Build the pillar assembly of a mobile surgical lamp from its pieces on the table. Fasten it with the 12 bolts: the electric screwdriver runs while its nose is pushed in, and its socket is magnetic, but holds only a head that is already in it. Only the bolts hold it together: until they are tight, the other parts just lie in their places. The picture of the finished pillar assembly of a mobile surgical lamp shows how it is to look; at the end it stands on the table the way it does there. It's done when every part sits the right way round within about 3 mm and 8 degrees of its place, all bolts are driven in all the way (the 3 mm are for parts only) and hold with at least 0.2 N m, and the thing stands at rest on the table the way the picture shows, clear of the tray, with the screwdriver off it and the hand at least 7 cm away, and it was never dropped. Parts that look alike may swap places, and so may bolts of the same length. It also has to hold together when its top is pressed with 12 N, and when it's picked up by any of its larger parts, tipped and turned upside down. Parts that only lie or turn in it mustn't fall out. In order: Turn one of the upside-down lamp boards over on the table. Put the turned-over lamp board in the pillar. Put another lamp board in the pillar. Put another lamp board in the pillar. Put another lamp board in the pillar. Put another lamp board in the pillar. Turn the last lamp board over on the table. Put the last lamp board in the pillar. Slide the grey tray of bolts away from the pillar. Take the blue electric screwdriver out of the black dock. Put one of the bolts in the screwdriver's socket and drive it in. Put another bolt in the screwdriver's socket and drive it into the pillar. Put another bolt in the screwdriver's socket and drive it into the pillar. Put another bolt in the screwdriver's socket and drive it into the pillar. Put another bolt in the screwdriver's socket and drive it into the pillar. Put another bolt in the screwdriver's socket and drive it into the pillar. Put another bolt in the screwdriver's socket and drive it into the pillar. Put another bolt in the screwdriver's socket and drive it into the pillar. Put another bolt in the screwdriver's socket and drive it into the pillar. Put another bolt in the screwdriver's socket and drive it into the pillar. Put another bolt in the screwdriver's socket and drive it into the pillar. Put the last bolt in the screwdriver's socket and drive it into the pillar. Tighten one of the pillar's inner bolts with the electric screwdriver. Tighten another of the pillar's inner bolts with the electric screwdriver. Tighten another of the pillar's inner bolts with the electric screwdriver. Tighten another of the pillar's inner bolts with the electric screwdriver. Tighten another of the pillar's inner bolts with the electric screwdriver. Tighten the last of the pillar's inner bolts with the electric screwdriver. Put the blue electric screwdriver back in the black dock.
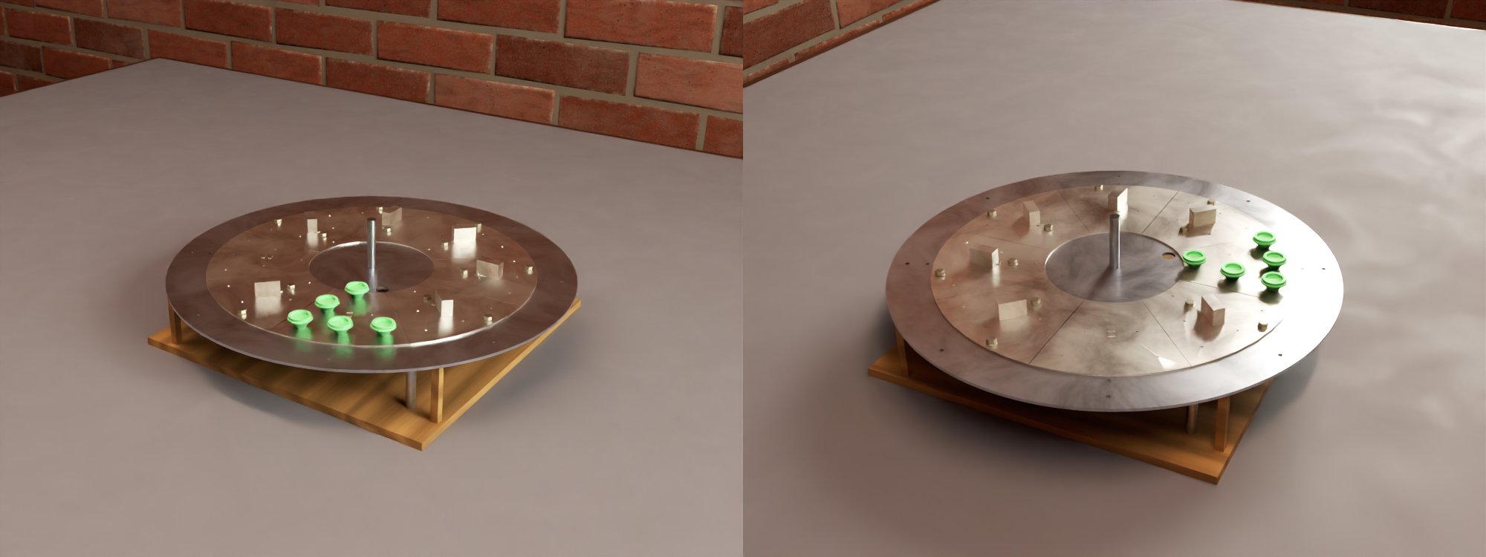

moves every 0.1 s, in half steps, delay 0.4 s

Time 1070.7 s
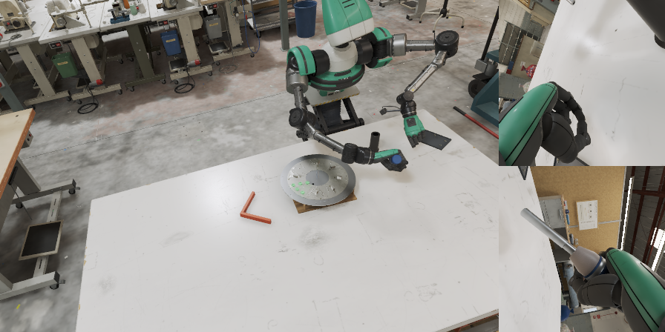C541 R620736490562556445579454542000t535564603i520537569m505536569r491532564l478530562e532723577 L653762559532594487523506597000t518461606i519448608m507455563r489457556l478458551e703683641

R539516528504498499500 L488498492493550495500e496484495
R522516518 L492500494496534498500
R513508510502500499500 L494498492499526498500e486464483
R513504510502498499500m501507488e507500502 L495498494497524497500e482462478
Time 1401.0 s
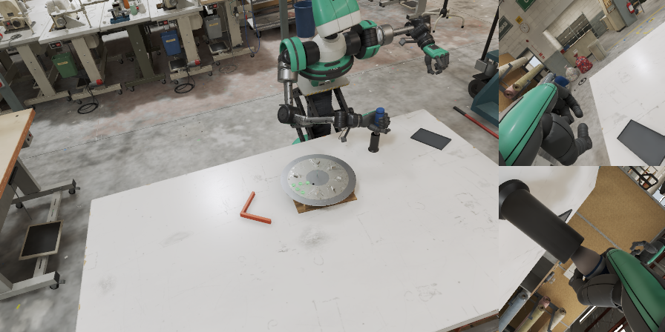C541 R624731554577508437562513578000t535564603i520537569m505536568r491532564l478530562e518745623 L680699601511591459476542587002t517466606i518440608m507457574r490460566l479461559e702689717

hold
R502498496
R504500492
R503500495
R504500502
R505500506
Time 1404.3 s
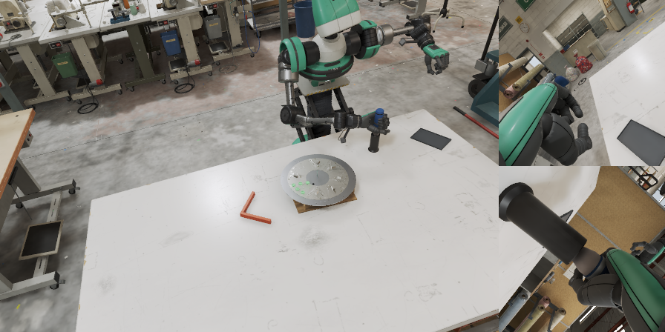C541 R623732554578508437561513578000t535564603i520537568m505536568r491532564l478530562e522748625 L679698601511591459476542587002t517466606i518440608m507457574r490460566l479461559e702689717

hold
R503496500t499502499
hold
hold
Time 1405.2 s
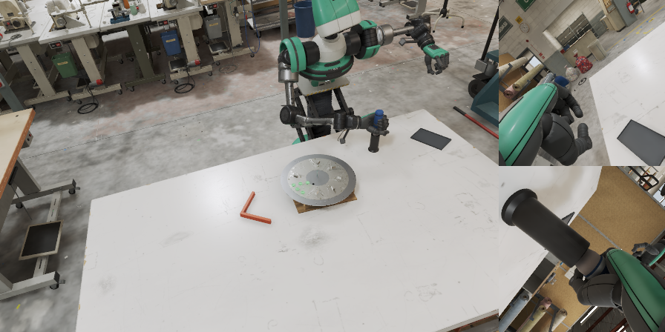C541 R623734554577509437561513578000t535564602i520537569m505536568r491532564l478530562e521748625 L680699601511591459476542587002t517466606i518440608m507457574r490460566l479461559e702689717

Rt495457523i502523550m499521541r498509531l501502513
Rt490442519i503555551m499547553r496537553l497519537
Rt487444507i502565526m499565539r497567548l493556541
Rt488466498i499539503m499548513r499558523l494565522
Rt490483496i498516497m500519501r500532503l497549499
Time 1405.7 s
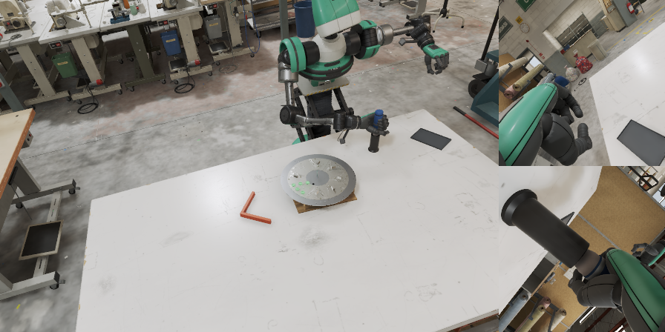C541 R622734554578508438561514578000t535558607i520536577m505536572r491531566l478531564e521748626 L679698601511591459476542587002t517466606i518440608m507457574r490460566l479461559e702689717

Ri499506498m500509499r500515498l501518495
Rr500509498l501507497
Rl500504498
R489500509
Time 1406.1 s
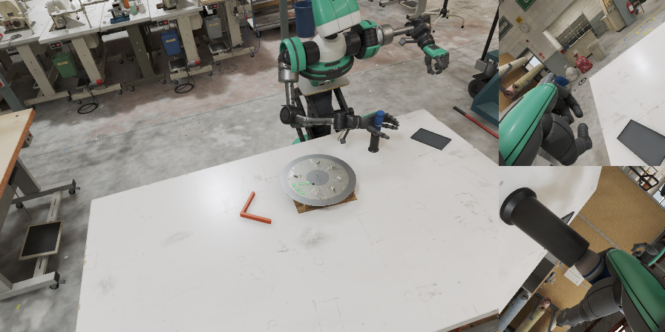C541 R623733554578508437561514578093t520492625i521600626m504600626r488595624l471591608e521748626 L680699601511591459476542587002t517466606i518440608m507457574r490460566l479461559e702689717

R474502524
R452502540
R435498554
R429498559
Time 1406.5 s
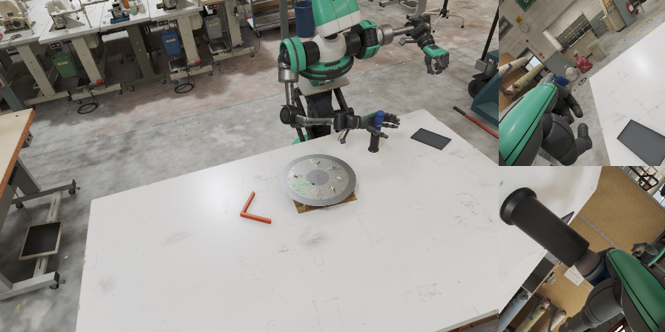C541 R623733554578508437561514578096t516488623i521605624m504606626r488606622l472603603e520748626 L680699601511591459476542587002t517466606i518440608m507457574r490460566l479461559e702689717

R431500557
R443500547
R457498533
R476498518
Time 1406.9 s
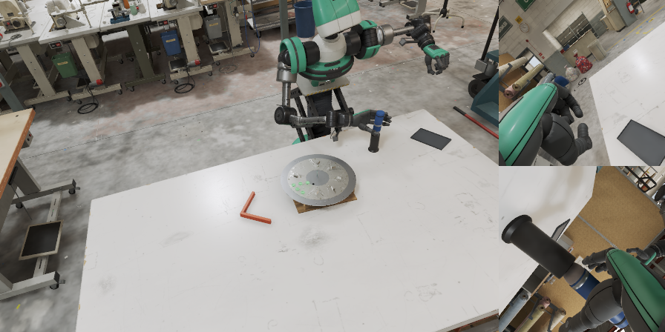C541 R613734562577508437562513578096t516488623i521605624m504606626r488606622l472604602e512752632 L680699601511591459476542587002t517466606i518440608m507457574r490460566l479461559e702689717

hold
R498500501
hold
hold
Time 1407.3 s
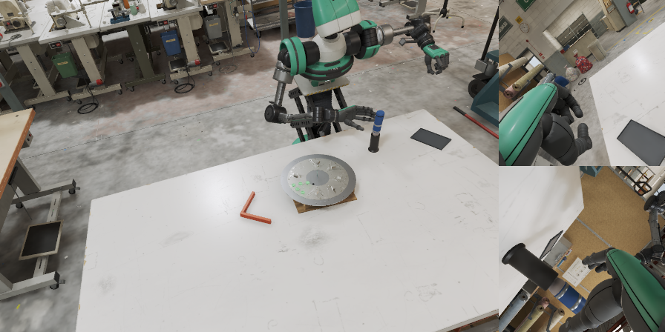C541 R601733572577508437562514578096t516488623i521605624m504606626r488607622l472604602e500754641 L680699601511591459476542587002t517466606i518440608m507457574r490460566l479461559e702689717

hold
R500490500
R499468498
R499444498
R499422498
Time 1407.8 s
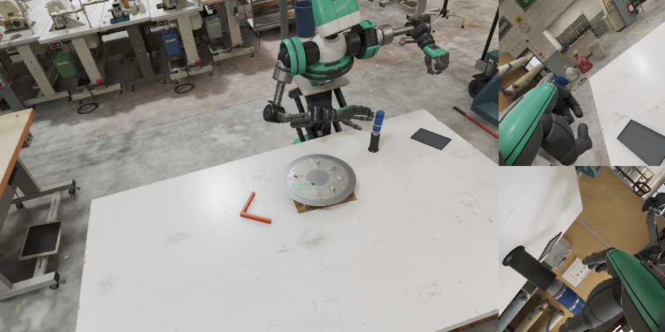C541 R600733572578508437561513578096t516488623i521605624m504606626r488607622l472604602e499754642 L680699601511591459476542587002t517466606i518440608m507457574r490460566l479461559e702689717

R498410501
R500410503
R500420503
R500438500
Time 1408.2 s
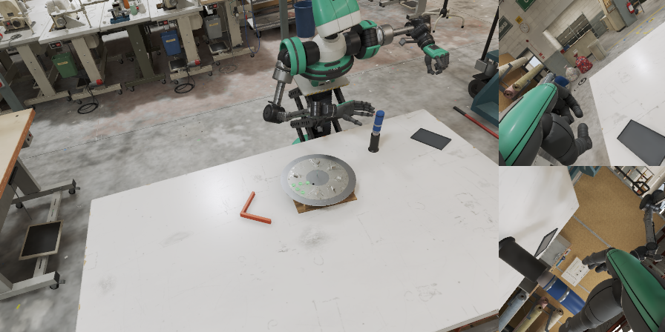C541 R600725572578508437561514578096t516488623i521605624m504606626r488607622l472604602e499752639 L680699601511591459476542587002t517466606i518440608m507457574r490460566l479461559e702689717

R500460497
R500482497
hold
hold
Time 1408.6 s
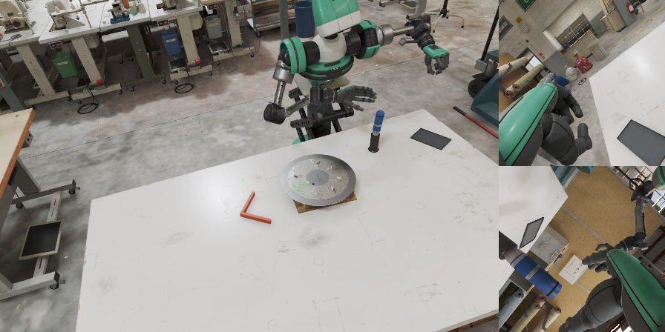C541 R600707572577508437561514578096t516488623i521605624m504606626r488607622l472604602e500746630 L680699601511591459476542587002t517466606i518440608m507457574r490460566l479461559e702689717

hold
hold
hold
hold
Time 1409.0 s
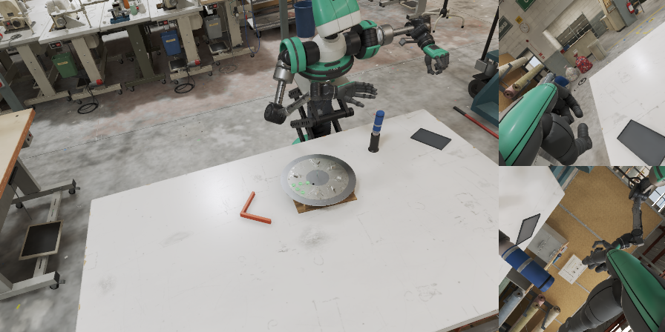C541 R600704572578508437561514578096t516488623i521605624m504606626r488607622l472604602e501744627 L680699601511591459476542587002t517466606i518440608m507457574r490460566l479461559e702689717

hold
hold
hold
hold
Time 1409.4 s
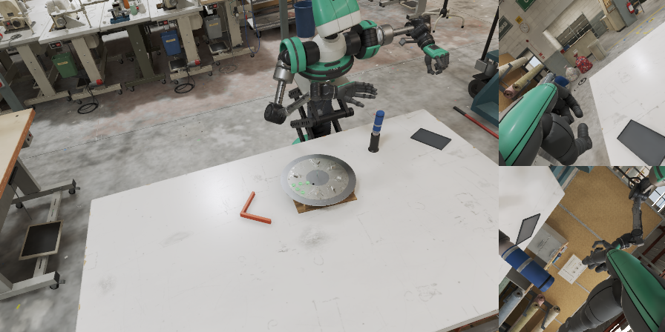C541 R600704572578508437561514578096t516488623i521605624m504606626r488607622l472604602e501744627 L680699601511591459476542587002t517466606i518440608m507457574r490460566l479461559e702689717

hold
hold
hold
hold
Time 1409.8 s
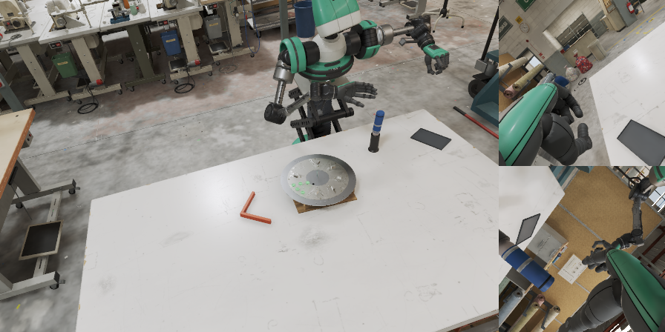C541 R600704572578508437561514578096t516488623i521605624m504606626r488607622l472604602e501744627 L680699601511591459476542587002t517466606i518440608m507457574r490460566l479461559e702689717

done
